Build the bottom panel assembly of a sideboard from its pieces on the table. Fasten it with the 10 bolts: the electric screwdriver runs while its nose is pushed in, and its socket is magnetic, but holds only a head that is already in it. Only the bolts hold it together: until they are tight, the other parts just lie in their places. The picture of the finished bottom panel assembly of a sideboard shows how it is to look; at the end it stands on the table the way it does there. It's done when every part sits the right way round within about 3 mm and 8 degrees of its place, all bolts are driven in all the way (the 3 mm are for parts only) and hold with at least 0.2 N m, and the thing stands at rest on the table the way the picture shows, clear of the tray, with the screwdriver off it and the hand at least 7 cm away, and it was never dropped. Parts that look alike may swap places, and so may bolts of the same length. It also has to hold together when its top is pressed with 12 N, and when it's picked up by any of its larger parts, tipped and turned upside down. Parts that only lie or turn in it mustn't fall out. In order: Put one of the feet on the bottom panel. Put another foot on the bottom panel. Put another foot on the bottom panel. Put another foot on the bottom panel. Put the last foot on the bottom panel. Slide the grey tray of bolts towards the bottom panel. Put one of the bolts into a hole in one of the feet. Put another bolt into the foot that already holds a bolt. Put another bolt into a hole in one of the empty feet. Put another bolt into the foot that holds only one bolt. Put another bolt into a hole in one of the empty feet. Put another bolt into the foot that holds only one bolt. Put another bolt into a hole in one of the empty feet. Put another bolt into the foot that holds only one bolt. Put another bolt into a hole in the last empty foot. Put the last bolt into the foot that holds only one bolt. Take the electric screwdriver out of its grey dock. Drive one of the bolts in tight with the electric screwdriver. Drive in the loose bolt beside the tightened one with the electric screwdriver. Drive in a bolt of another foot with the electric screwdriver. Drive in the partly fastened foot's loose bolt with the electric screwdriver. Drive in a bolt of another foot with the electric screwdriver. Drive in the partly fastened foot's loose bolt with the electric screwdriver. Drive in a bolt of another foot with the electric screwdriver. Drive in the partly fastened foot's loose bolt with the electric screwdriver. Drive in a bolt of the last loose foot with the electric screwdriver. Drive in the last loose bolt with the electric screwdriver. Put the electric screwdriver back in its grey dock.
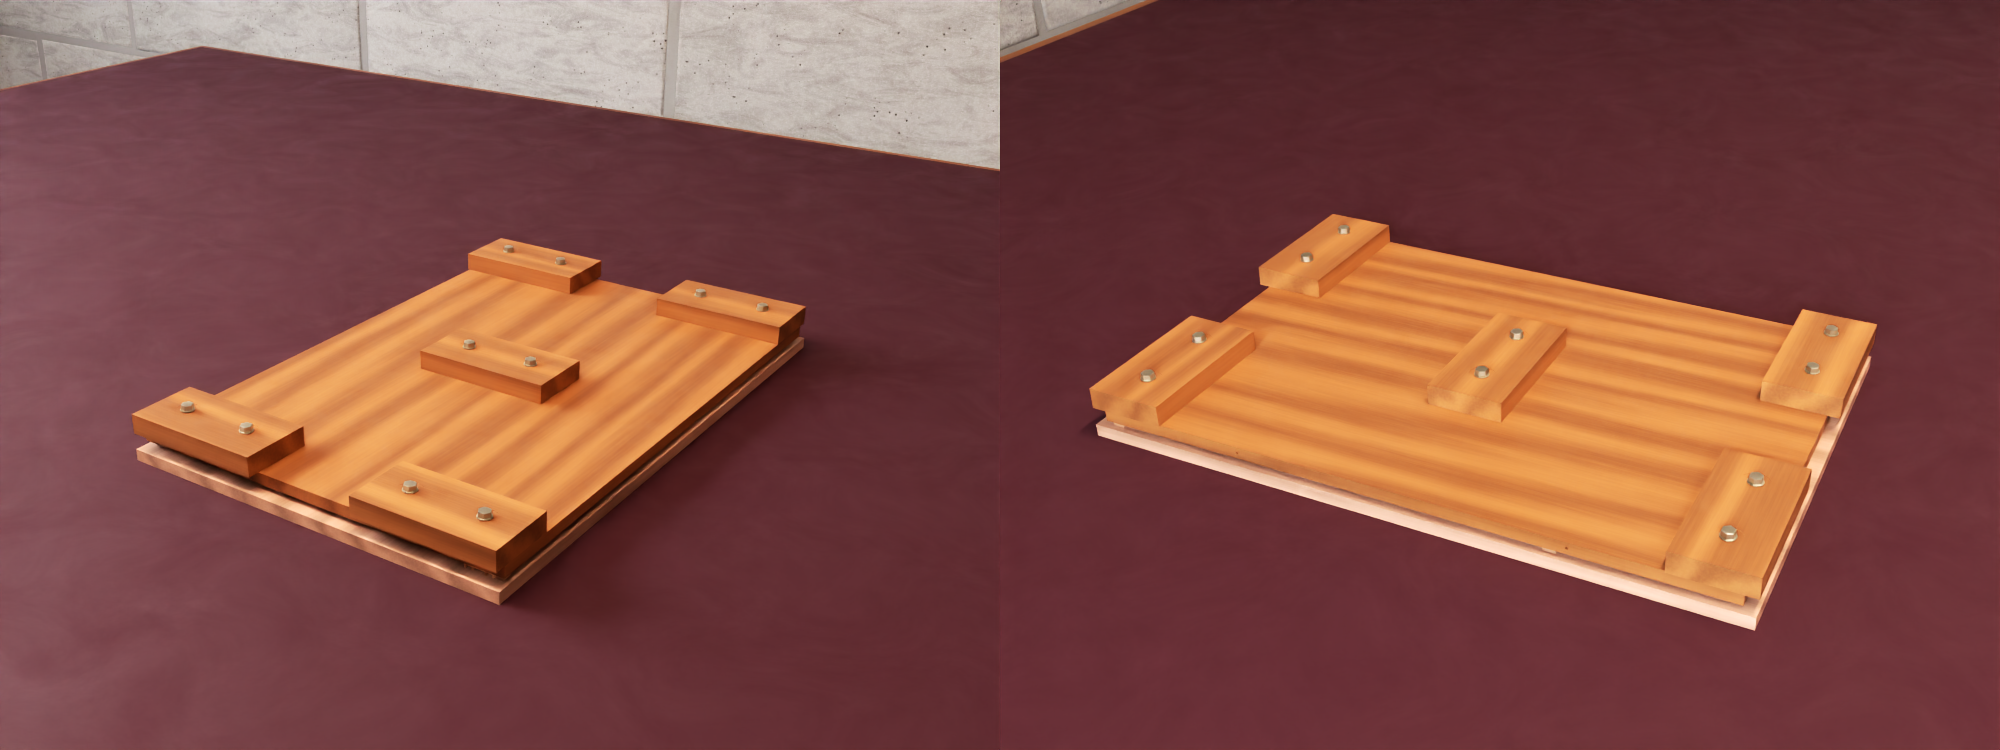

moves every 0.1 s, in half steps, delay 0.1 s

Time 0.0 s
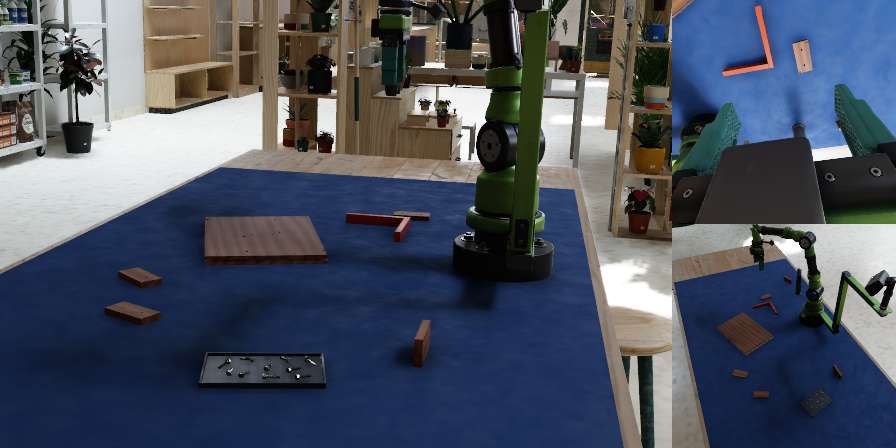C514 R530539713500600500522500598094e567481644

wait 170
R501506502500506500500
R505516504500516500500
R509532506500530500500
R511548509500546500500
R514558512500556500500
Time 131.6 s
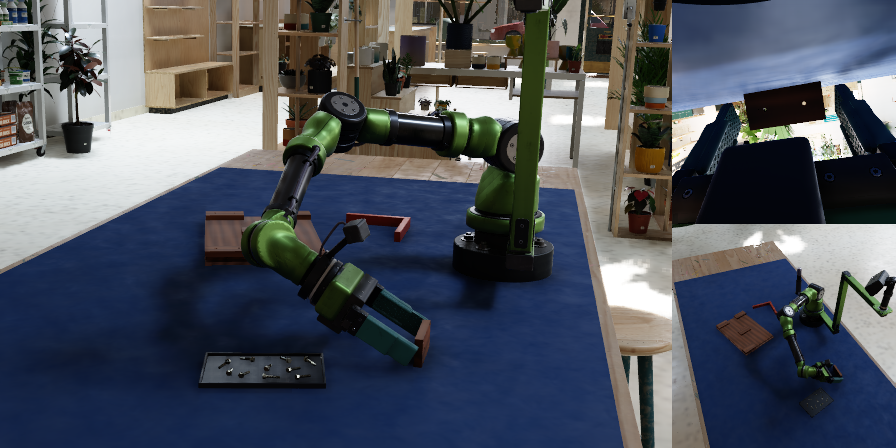C514 R529607524585550481522500598094e502546603

hold
hold
R500498500500500500460
R500500500500500500490
R500500500500500500490
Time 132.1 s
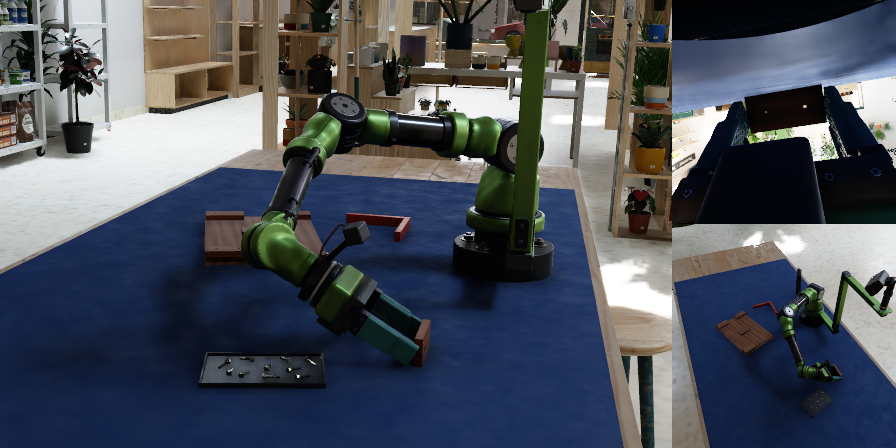C514 R529607524585550481522500598075e502547603

R500500500500500500490
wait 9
Re517458473
hold
hold
hold
hold
hold
hold
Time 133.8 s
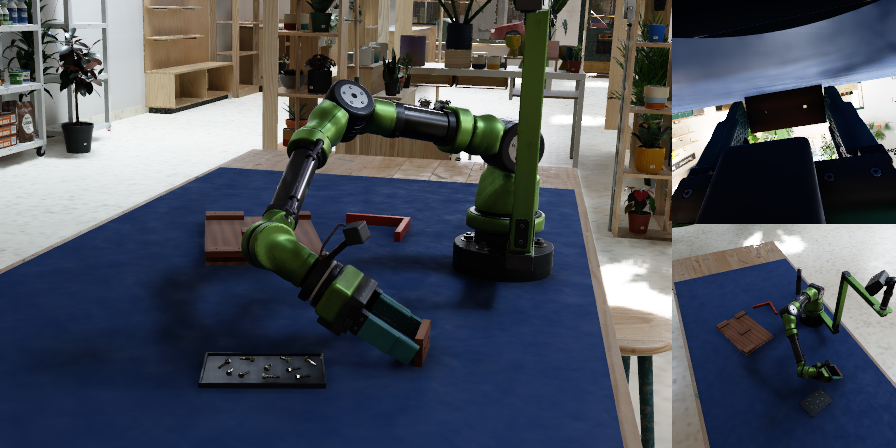C514 R529607524585550481522500598075e504541599

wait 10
R499494498
R497476500
R496458508501504504500
R488448531505512514500
R480448554509518523500
R473462576512524531500
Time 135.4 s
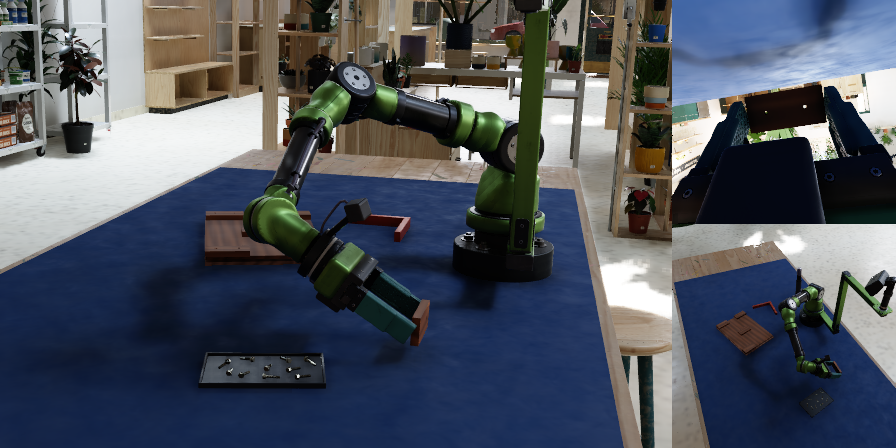C514 R527598528579556477528500596075e506526608

R468476589516530536500
R467480595518532536500e565394577
R465480596520530535500
R464484597524530534500
R462488598526532533500
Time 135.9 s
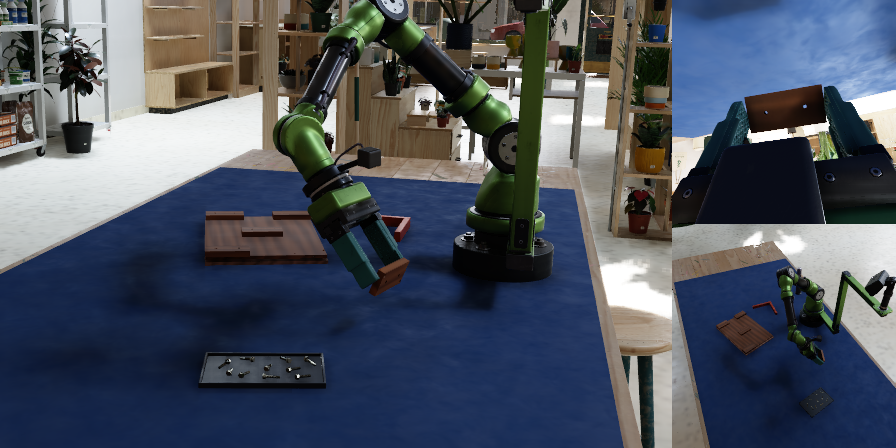C514 R517591553547583469555501584075e525497627

R460490602528532532500
R460494605531532530500
R458496606534532527500
R458500606536532526500
R459504608537532525500
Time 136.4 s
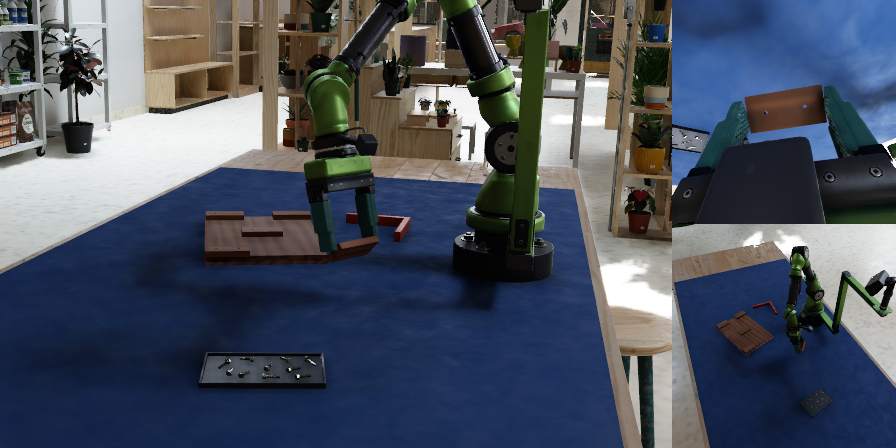C514 R505589582512598485578500562075e548484628

R462506608538532522500
R465510609540532521500
R468514609542532517500
R470520610542532514500
R474524607541530513500
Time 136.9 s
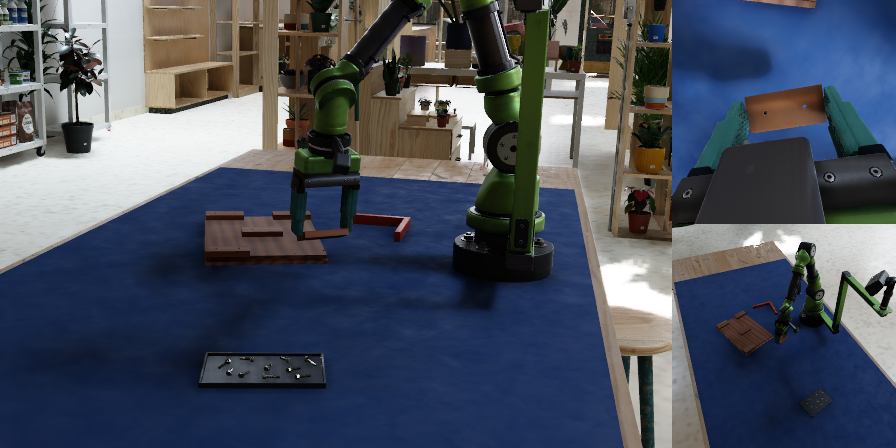C514 R495592612493597521594500535075e549484626

R474526602541528510500
R476528586536526506500e439528497
R483532552522516504500
R492532520
R498520504503500500500
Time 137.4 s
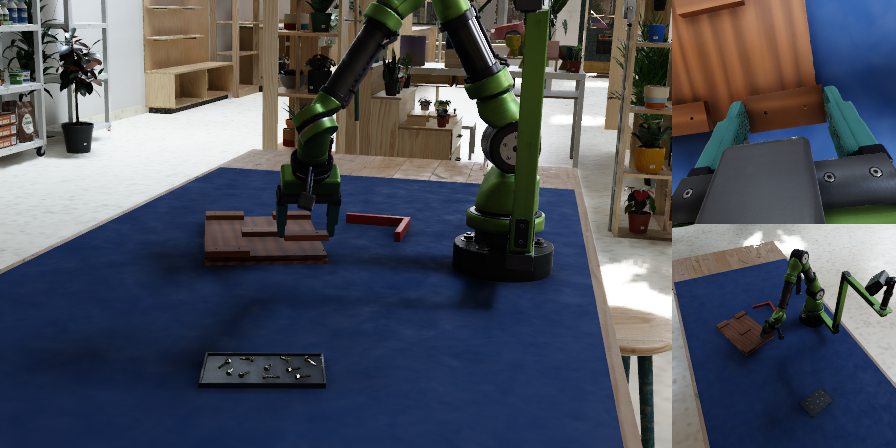C514 R489600634494587549599500513075e537489625

hold
hold
hold
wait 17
R500506500
R502514499
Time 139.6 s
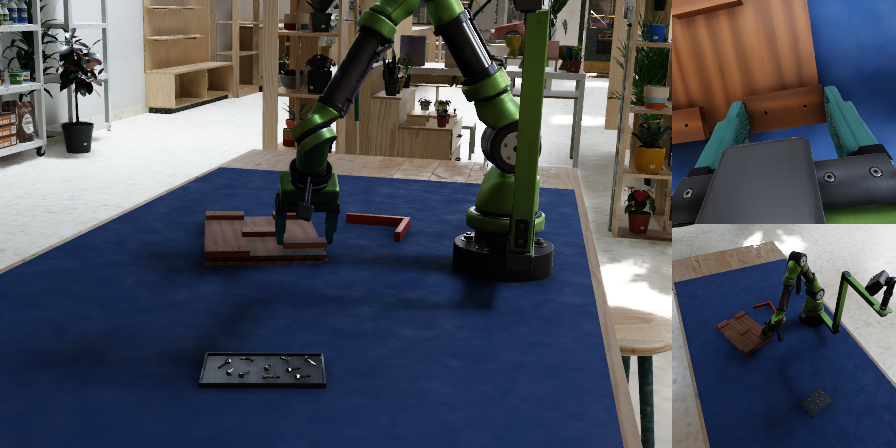C514 R489602634493587549599500514075e536490625

R503518498
R502516499500500500515
hold
R500504500
hold
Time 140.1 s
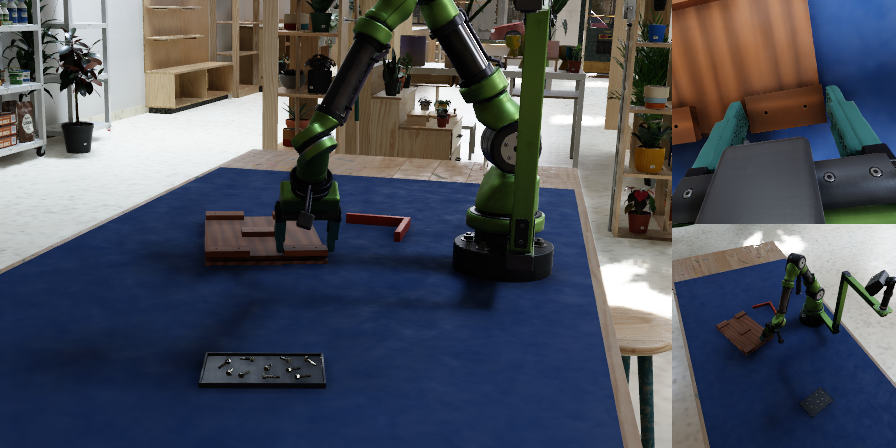C514 R489605633493587550599500514090e533491624

hold
hold
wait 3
Re504498482
hold
hold
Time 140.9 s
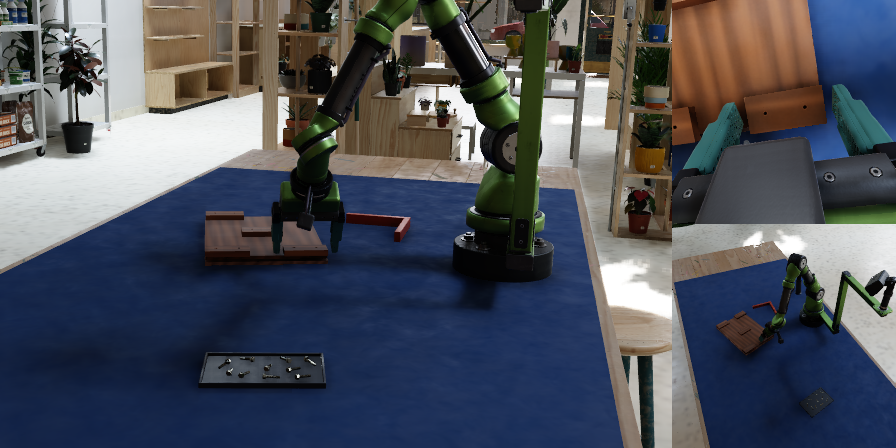C514 R489605633493587550599500514090e534491622

hold
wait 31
R500492500
R499472498
R497454482498492501504
R495446452497478500500
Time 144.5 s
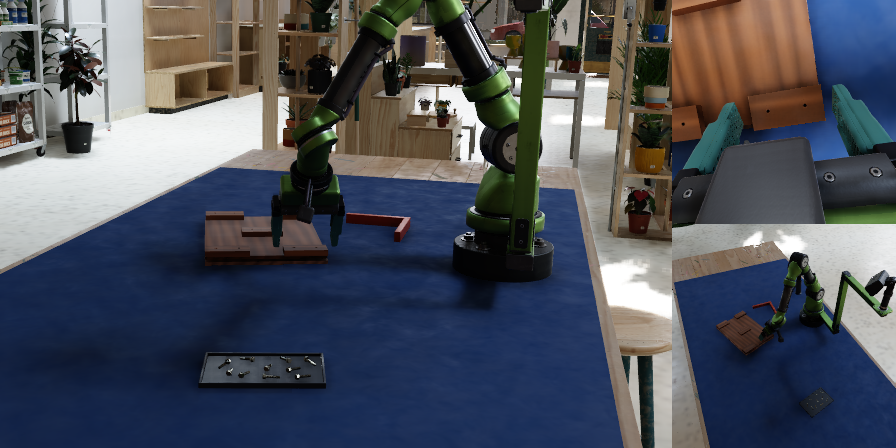C514 R489599632492587549599500516090e539488622

R493450424496466498500
R490460404493458497500
R490470394493452497500
R491476391492452496500
R492480390492452496500
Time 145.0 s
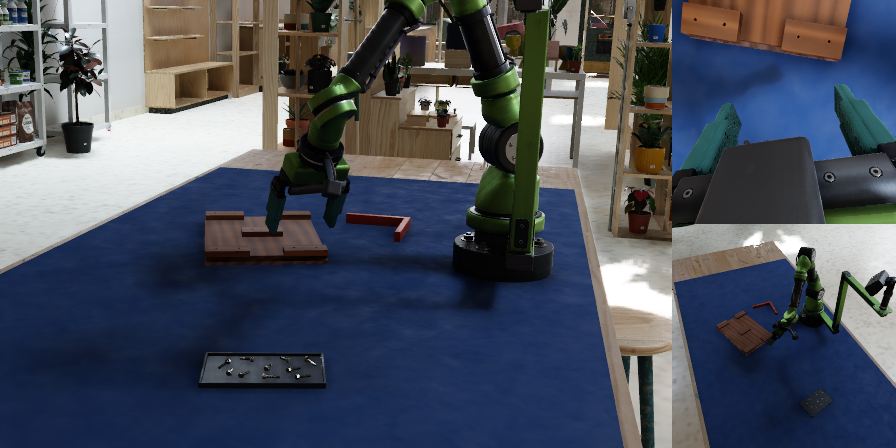C514 R488589608478589539587500550094e546485620

R492482390494452495500
R494488391494452495500
R496492395494450495500
R495494393495450493500
R492496390494450492500
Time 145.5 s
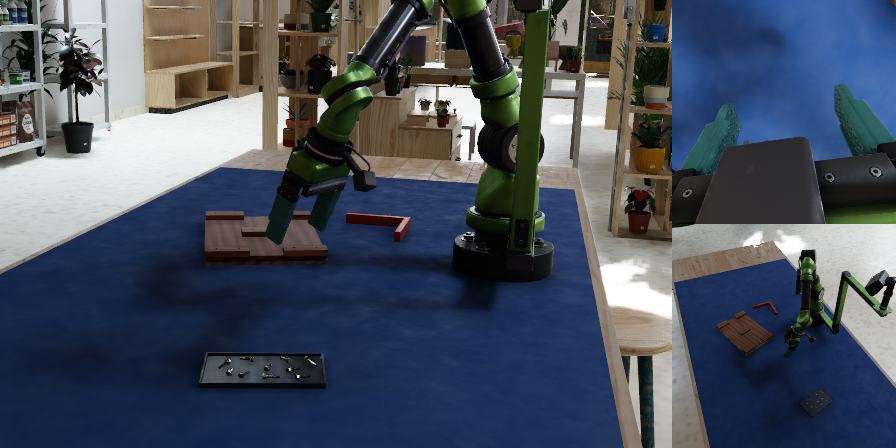C514 R487585578468593521554500584094e546486615

R493500387494450492500e458524479
R495508386495452493500
R494514389497452492500
R498518391499450491500
R498522394500450493500
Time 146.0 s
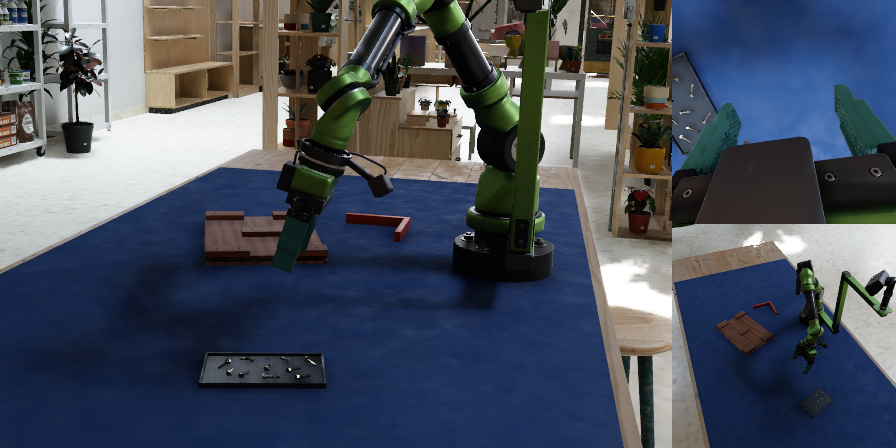C514 R486588544472596502505499600094e532496605

R498526394498452494500
R499528395500452493500
R496528397500454493500
R493526411501460494500
R496518436500470497500
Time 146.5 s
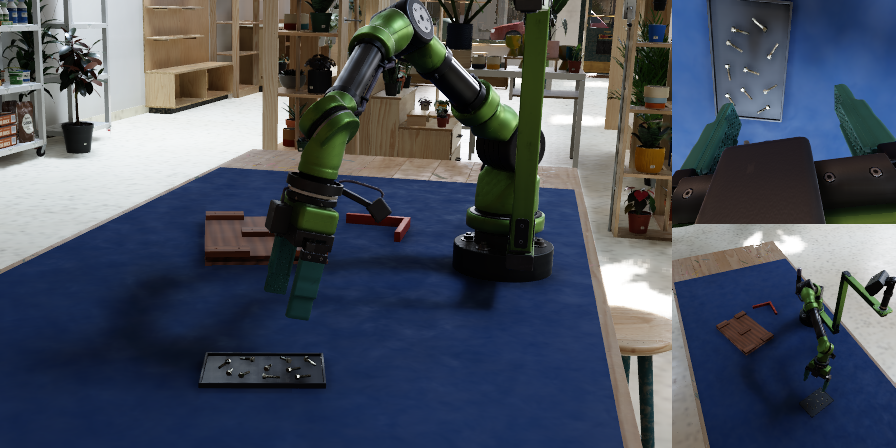C514 R486595516480598492462500592094e524513589

R498510462499482498500
R498504484
hold
R500500500500500500500
hold
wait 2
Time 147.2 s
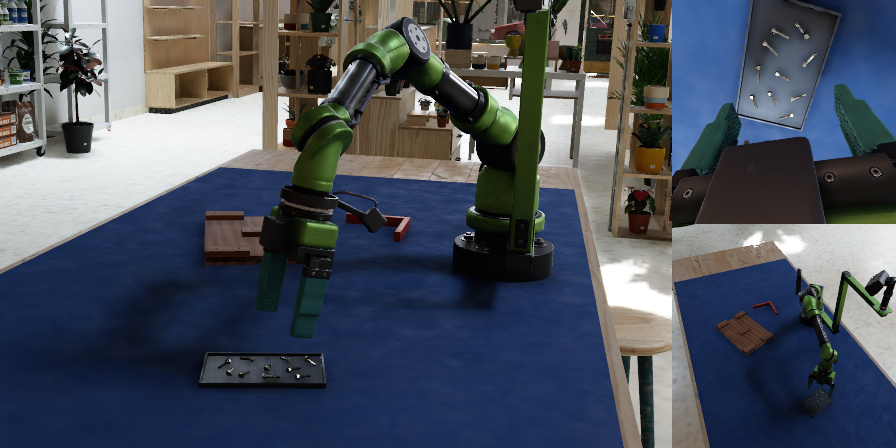C514 R486596511482598490454500589094e523517586

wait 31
R498500501500500500460
R491498504502506499460
R481494508504512495460
R472490515503518490500
R462490520503526488500
R455496520504530485460
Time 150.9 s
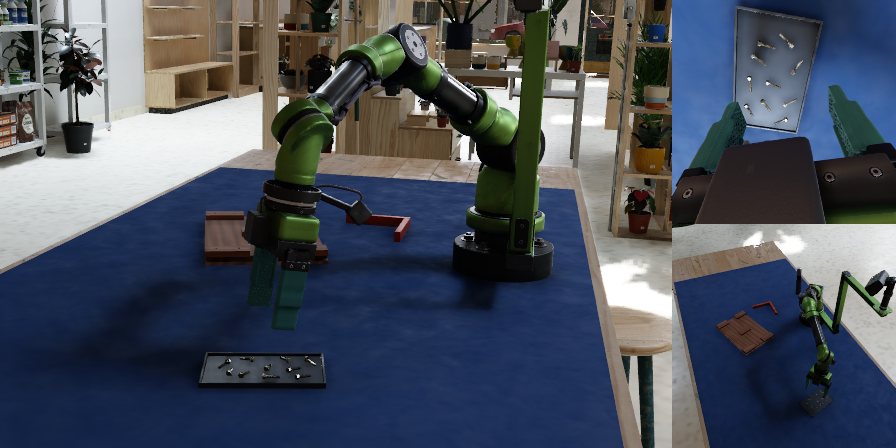C514 R480594514487599495467500595069e522521584

R455502520504530485460
R455510520504530485460
R458516517502530486460
R471524511501520492462
R485528506500510497500
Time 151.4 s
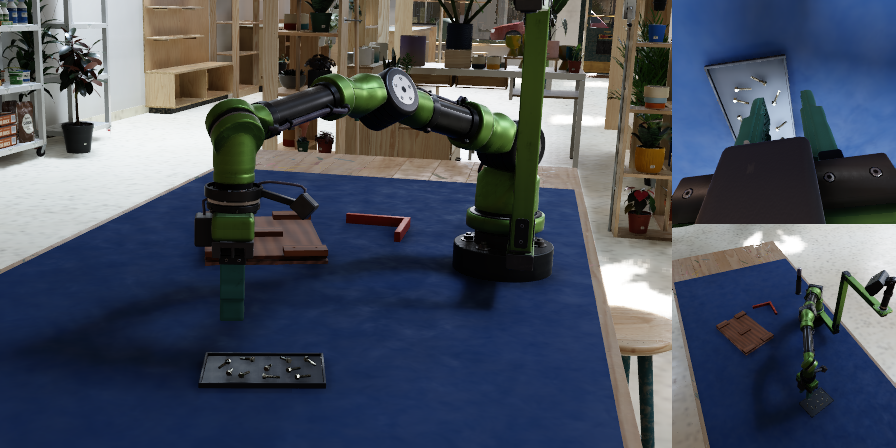C514 R469598518500600500493500600019e519538578

R494520502
hold
hold
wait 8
R500502500
R500514500
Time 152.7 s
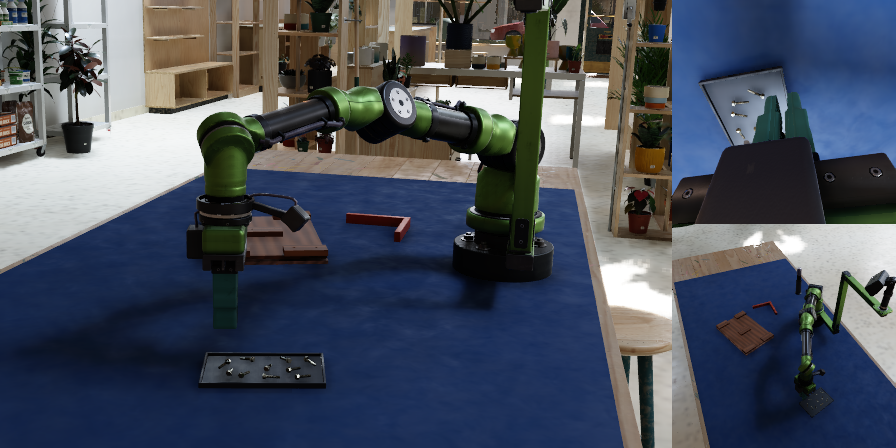C514 R468600518500600500495500600009e518539578

R501526502
R501530502
R498528501
R498522501
R500516500
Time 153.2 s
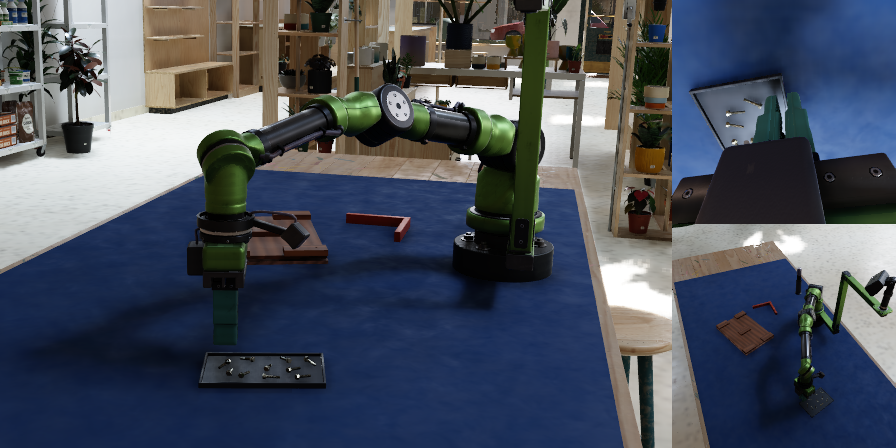C514 R468607519500600500495500600009e517541578

R502514499
R500512500500500500491
R500508500
hold
hold
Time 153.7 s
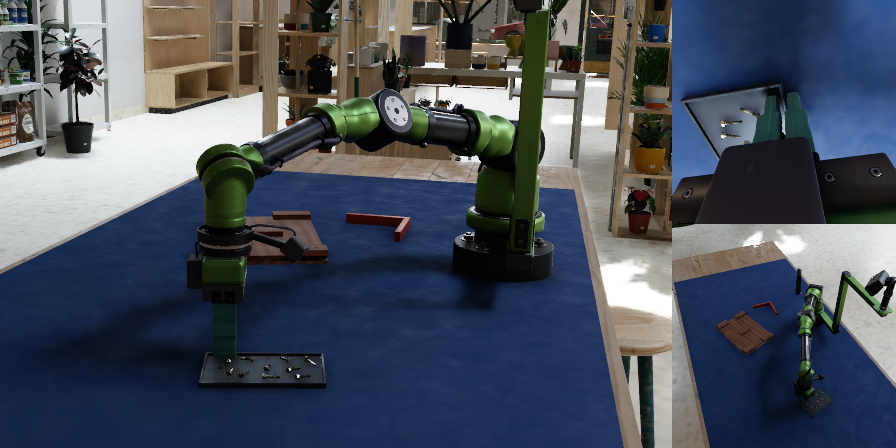C514 R468610519500600500495500600009e517542578

hold
hold
hold
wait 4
Re509494491
hold
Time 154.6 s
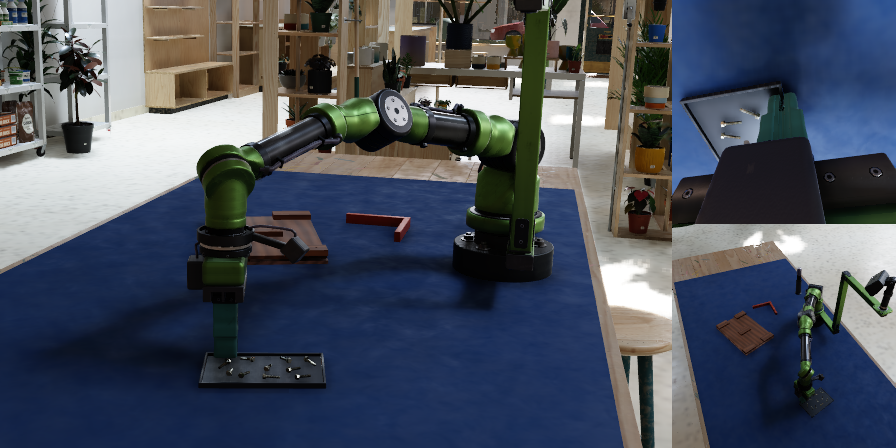C514 R468610519500600500495500600003e518542578

R503500510500498500500
R504500527500496500500
R507502544500494500500
R509502560502492499500
R510502569503488498500
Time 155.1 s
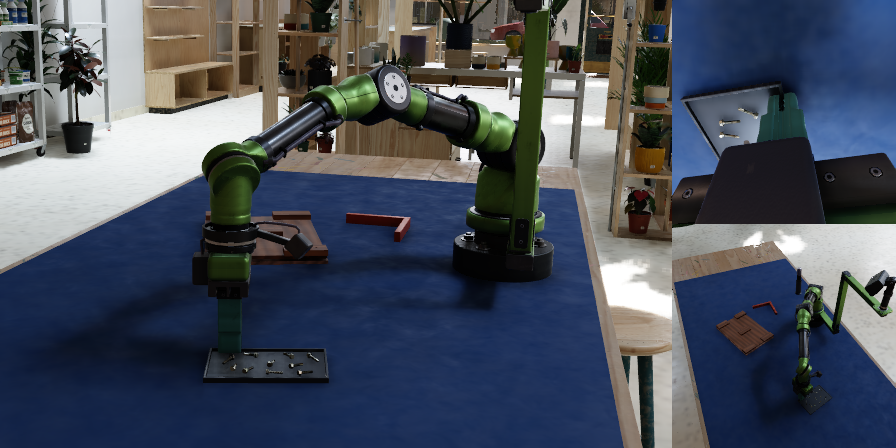C514 R469610526500600499493501600003e516530585

R510502566502490499500
R510502566503490500500
R512502568503490500500
R511502571504490499500
R512502568504488499500
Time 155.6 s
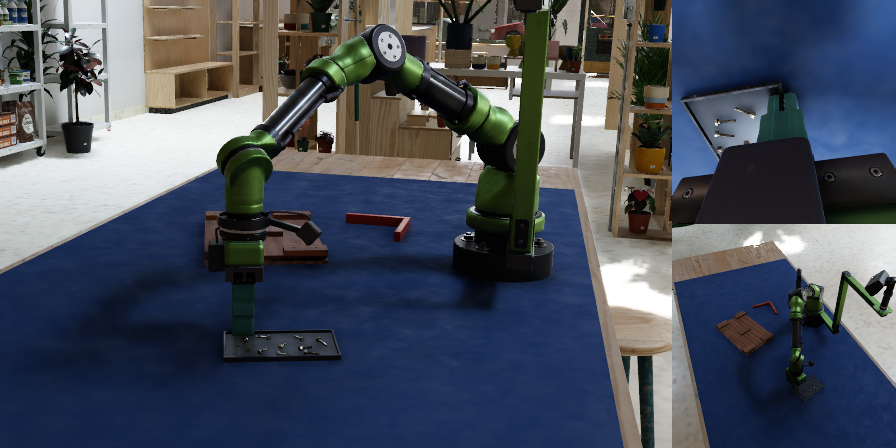C514 R472610542499600498487502599003e515517598

R511502571506490498500
R512502568503490498500
R510502569503490498500
R512502568502490499500
R513502570504490499500
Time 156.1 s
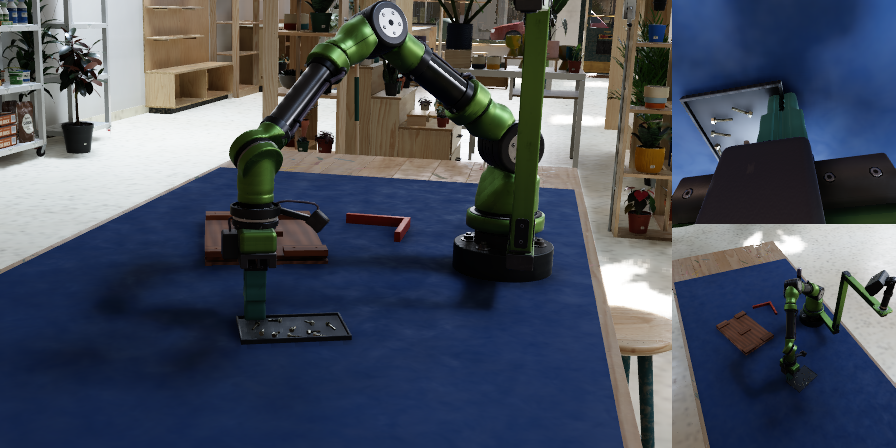C514 R475610558500600498481502598003e517509608

R512502568504488499500
R512502568504488499500
R512502568502490499500
R513502570503490498500
R514502571504488499500
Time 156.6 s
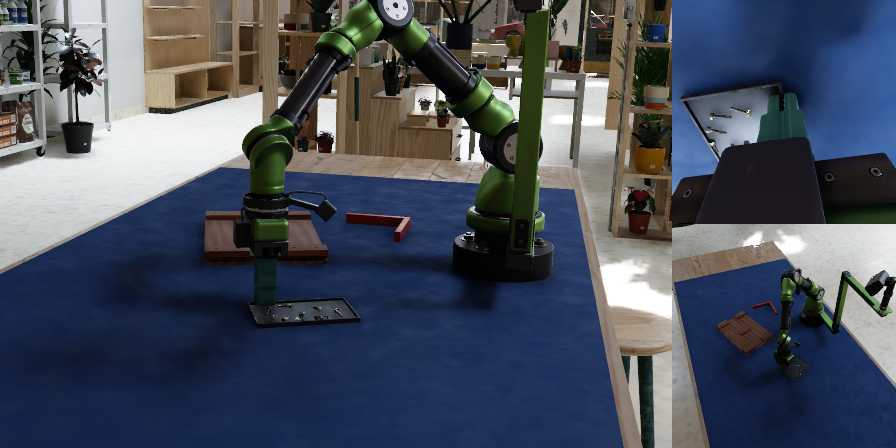C514 R477610574500600498474501597003e519503618

R513504562504490499500
R511504553503490498500
R509504540
R506504525
hold
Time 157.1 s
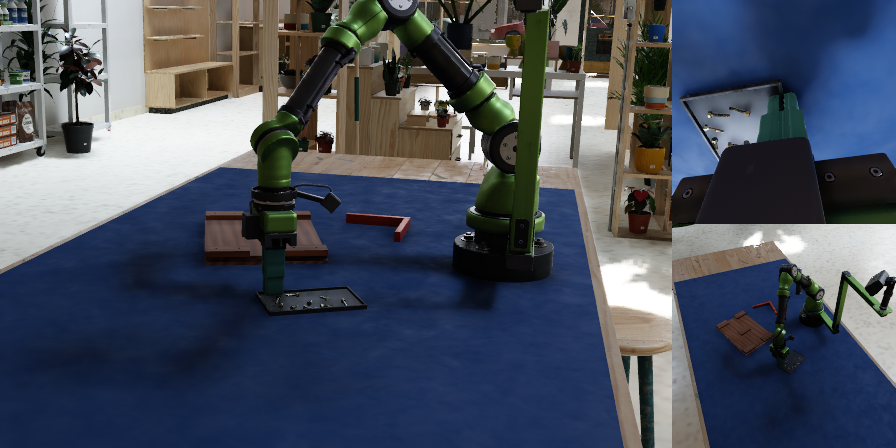C514 R479610584500600498471501596003e522501623

R501504509503496500500
hold
Re518488460
hold
hold
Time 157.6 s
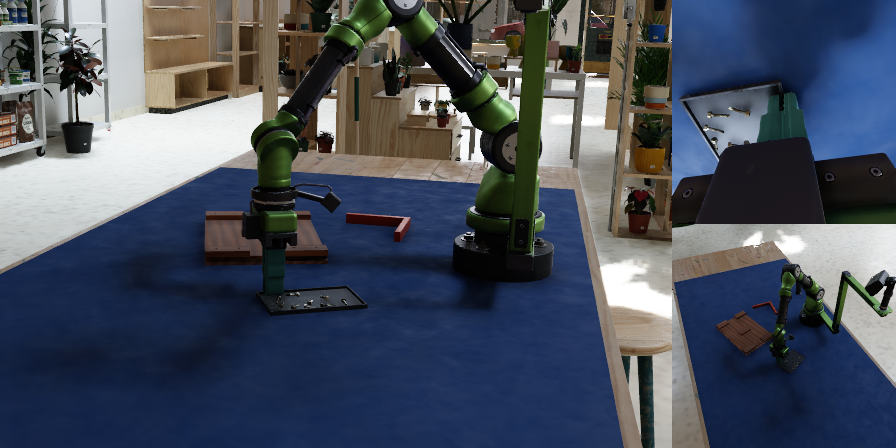C514 R479610584500600499470501595003e524499618

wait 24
R501504509503496500514
R501504509503496500507
hold
hold
hold
hold
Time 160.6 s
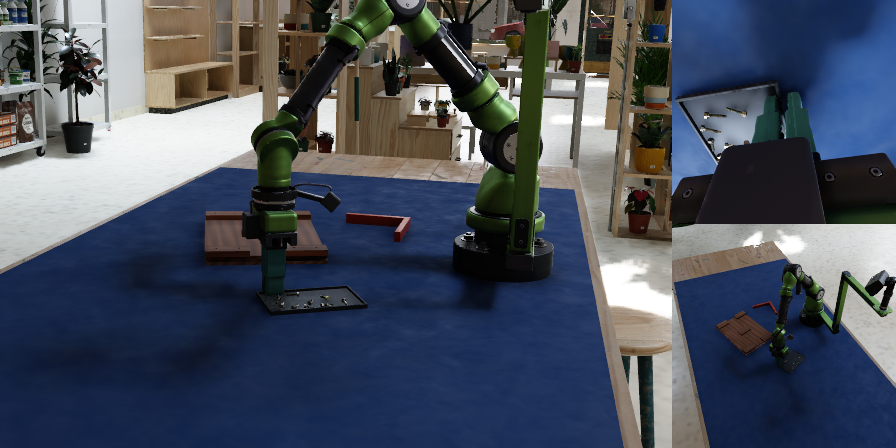C514 R479610585500600500469500595010e524499618

R504498502
R505484504
R506466501500498497540
R516446491503492493540
R527440483505486489540
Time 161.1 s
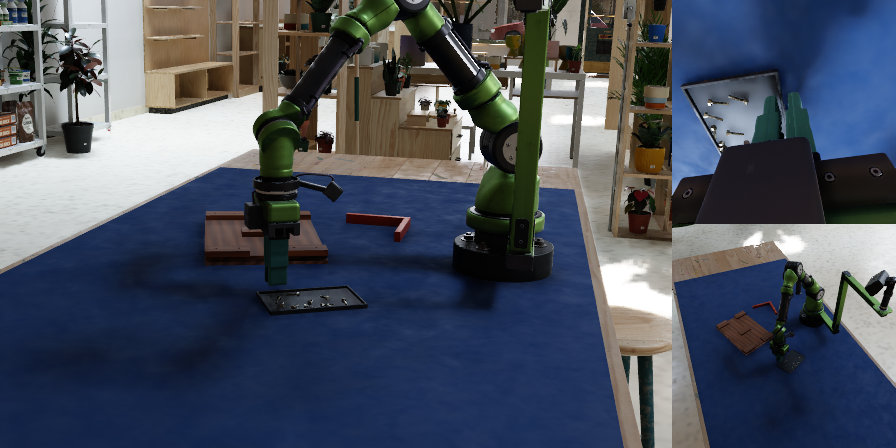C514 R481603584502600501466500594010e528496619

R535448477507480485540
R539460475508478484540
R536468474508478484540
R531476475507480485540
R522484482507486490538
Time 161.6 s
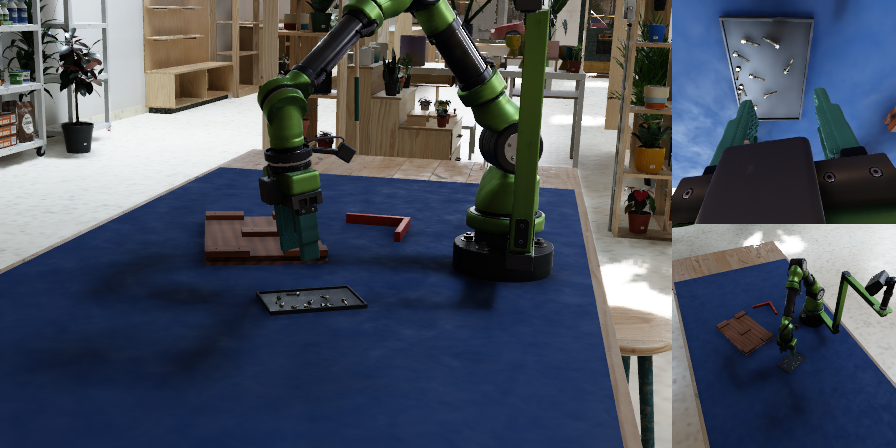C514 R490593579514599509450499587064e531494617

R513492488505492494500
R507496495
hold
hold
hold
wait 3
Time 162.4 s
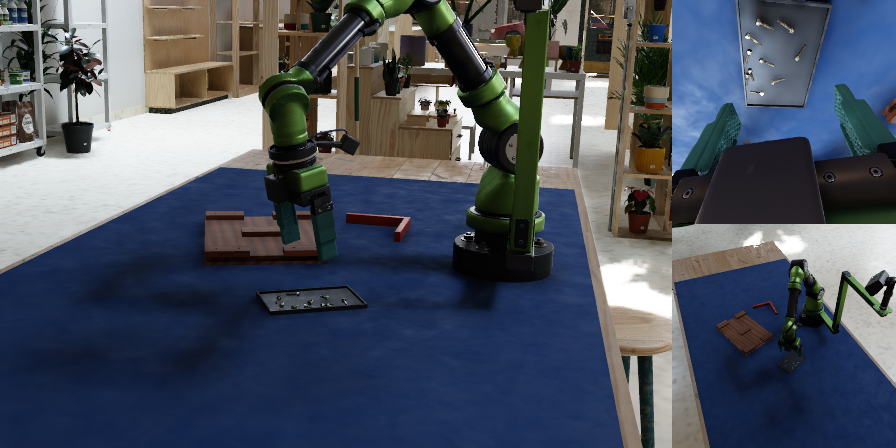C514 R493591577517598512446499584094e531494615

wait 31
R500500500499498498460
R502502496503492493460
R501502492509486489460
R502500486516476481500
R503500483520468473460
R503504480526464471473
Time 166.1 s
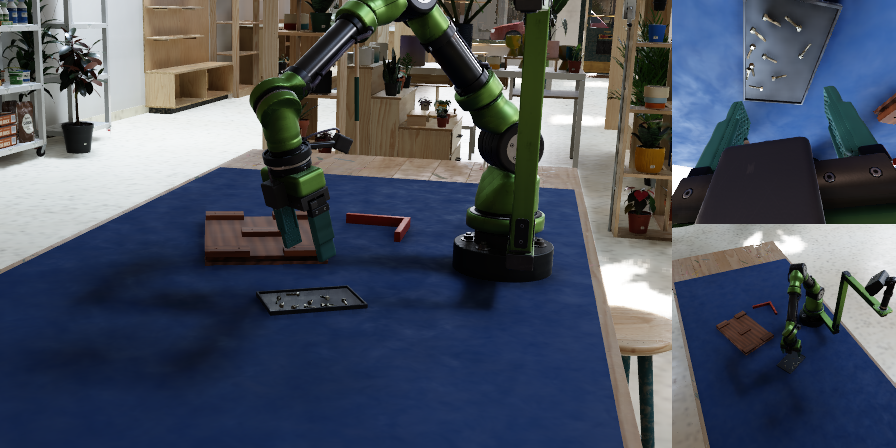C514 R493591574526594524434499575060e524501608

R502508482529462472500
R500512483531462475500
R497514482534462476500
R498516480536462479500
R496520481536462482500
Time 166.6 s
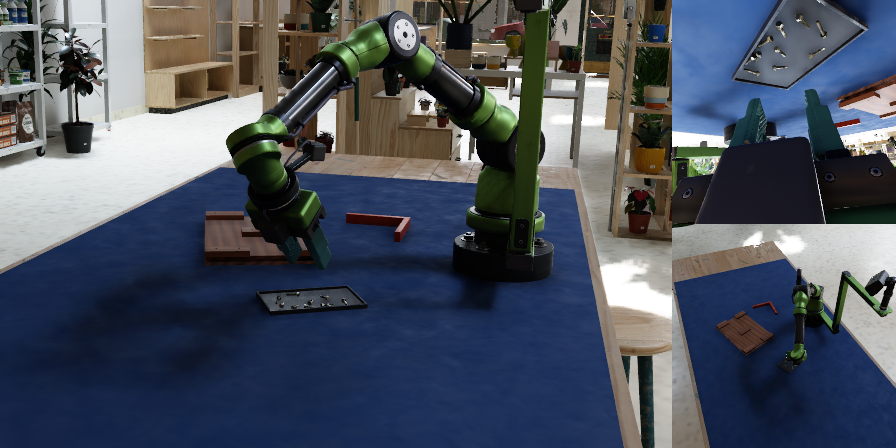C514 R493594569531573561411500546041e520521586

R496524483536462484500
R496526483533466488500
R498530487521478492500e512560462
R501532494508490497500
R500520500
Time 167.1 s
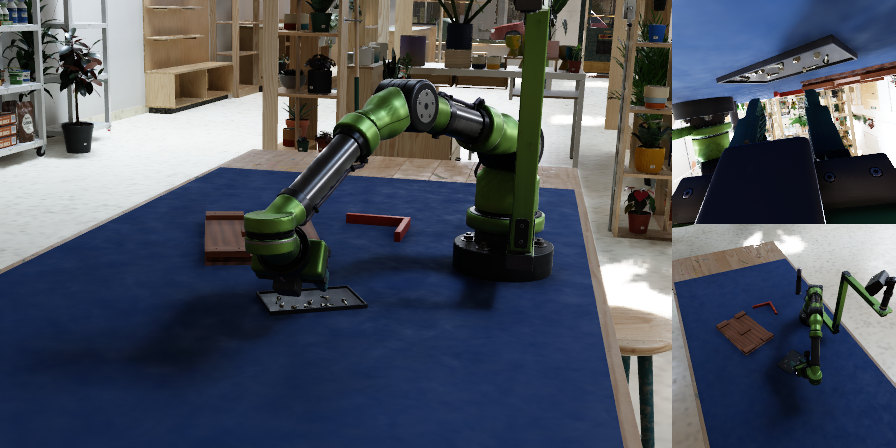C514 R492601565517551584402500520041e525538572

hold
R498500501500500500500
hold
R500500500
hold
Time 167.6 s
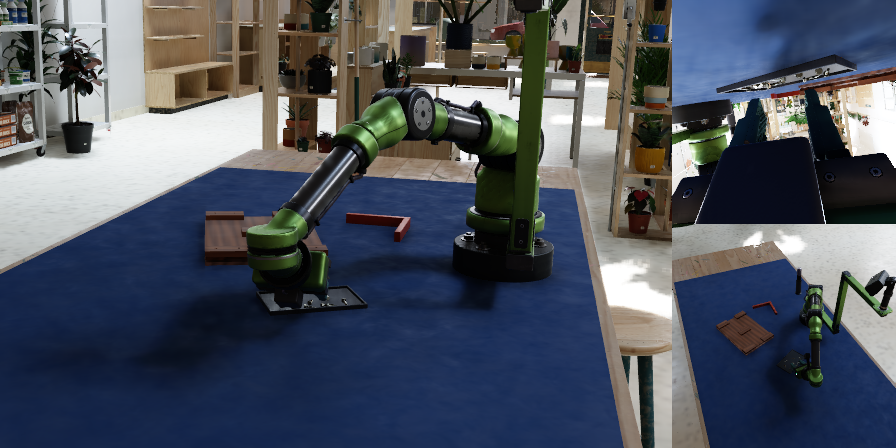C514 R492603565517550585402500519041e525539572

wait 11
R500500500500500500469
hold
hold
hold
hold
hold
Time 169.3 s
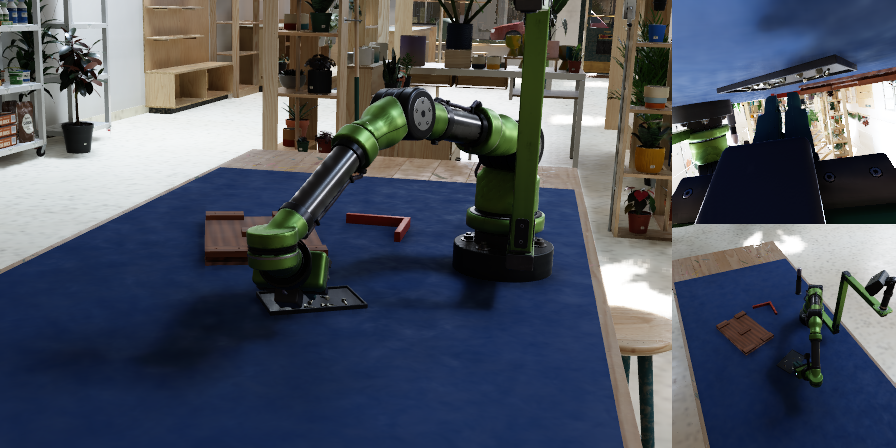C514 R492603565517550585402500519009e525539572

R501502502
R504506517500498500500
R505510531500496500500
R506514533500496500500
R505518528500496500500
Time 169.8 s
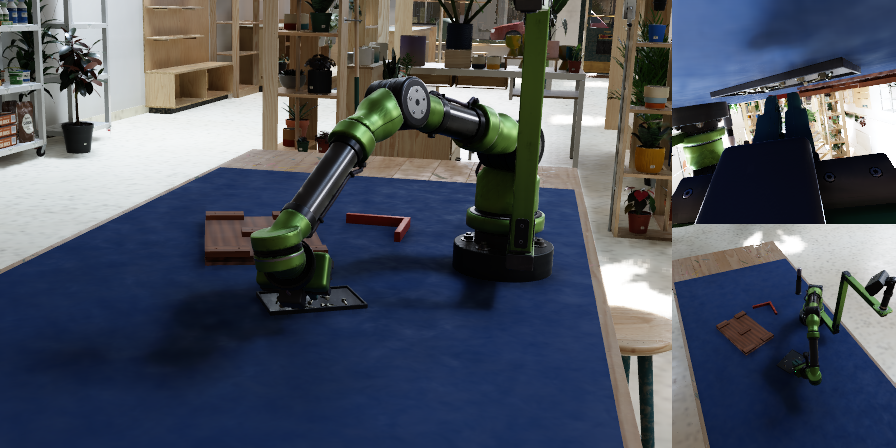C514 R493604569515550585401500517009e523536574

R504518517
R502514506500500500491
hold
R500504500
hold
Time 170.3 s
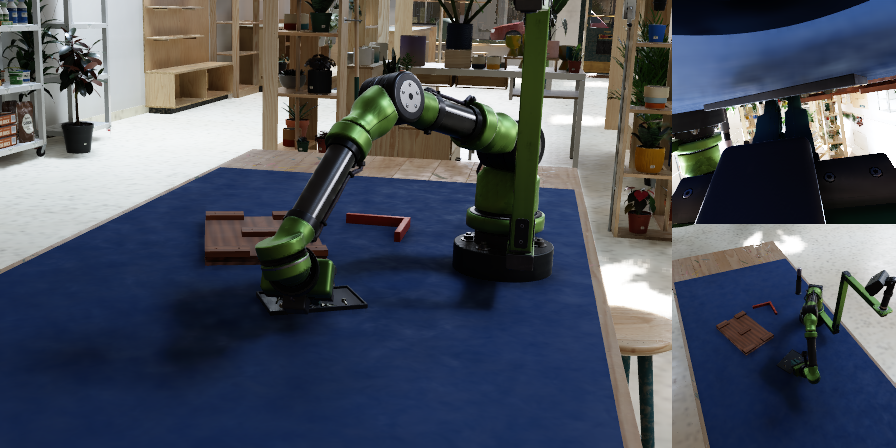C514 R494607572514550586401500516007e521535577

hold
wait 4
Re539494462
hold
hold
hold
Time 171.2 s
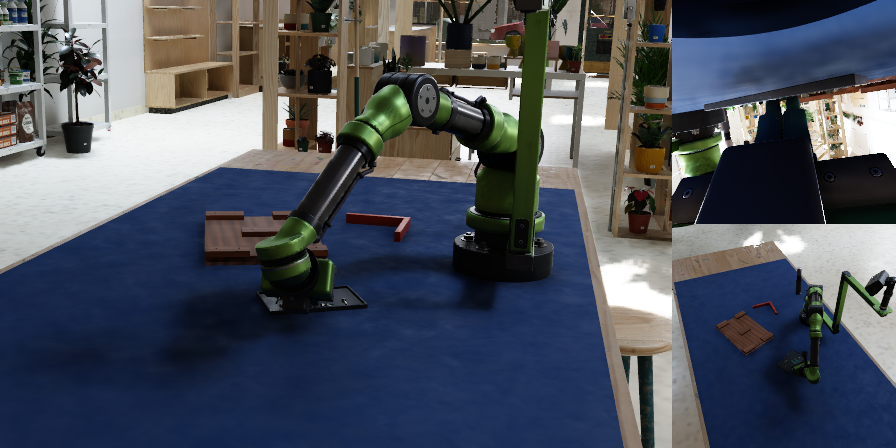C514 R494607572514550585401500516006e526534572

R500502500
R500486500e496488508
R498468504497500500500e490470524
R490454524484502502500
R479450547472502505500
R468456562459504507500e486398608
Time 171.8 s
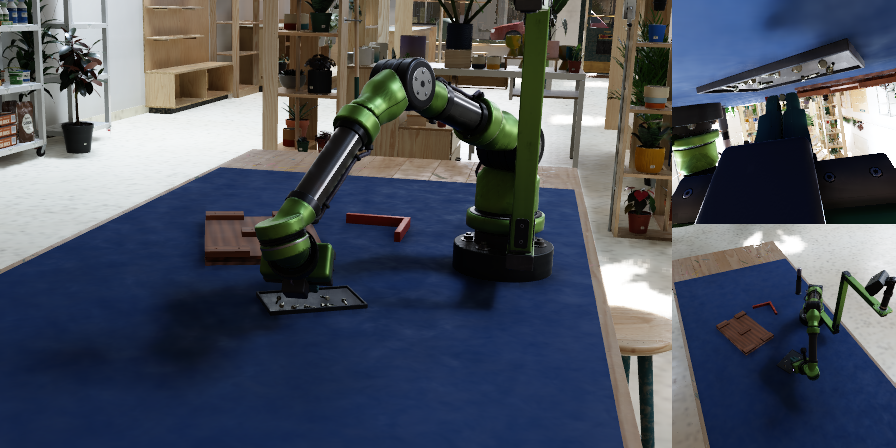C514 R493601575514555583401500516006e524526578

R463468568451504510500
R462474574447504511500
R461478577447504511500
R460486578447504511500
R458492579446504514500
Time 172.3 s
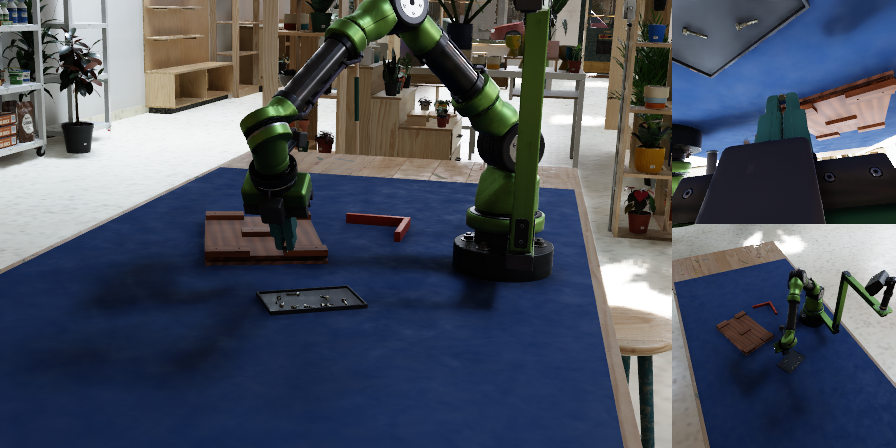C514 R481592596509589544402500520006e526497617

R459494581444504515500
R459496581443504514500
R458502579446504514500
R457506577447504516500
R460510578447504516500
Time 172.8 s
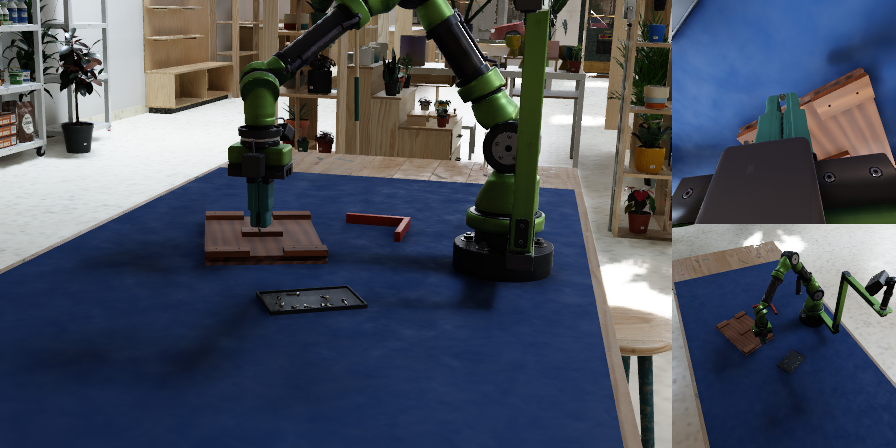C514 R470591618499600493403500523006e533493644

R463514576452504515500
R476522552468504510500
R487526524485502503500
R496518508496500501500
R500506503
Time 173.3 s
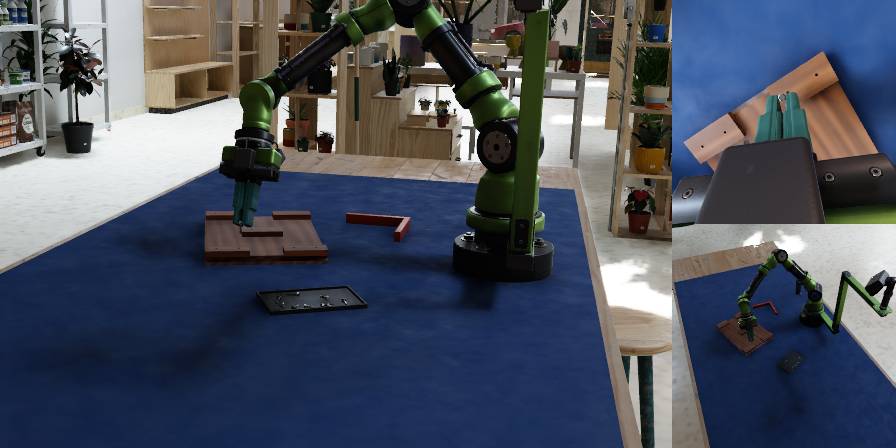C514 R462596631490592462403500526006e532501661

hold
hold
hold
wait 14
R500510500
R500522500
